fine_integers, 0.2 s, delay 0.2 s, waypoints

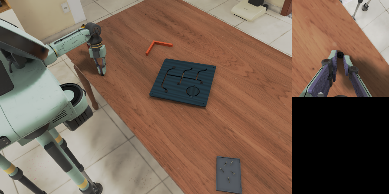R 508 383 31, -16 -21 -96, -79 62 0, 15. Base. Camera 178 -699 1014, 31 57 -76, 80 -58 -11
50756,38331,3086,12649,-26051,1705,1487,0,0,0

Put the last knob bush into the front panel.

50787,38302,2174,12566,-26191,1662,1496,-3,16,1
